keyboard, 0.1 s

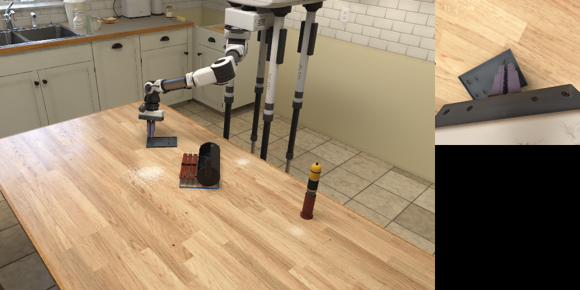R -291 839 1540, -5 95 -30, -99 0 16, 4. Base. Camera 891, 2 50 87, 100 -4 0

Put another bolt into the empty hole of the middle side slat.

> d3 w1 k3 e2 j1 z5
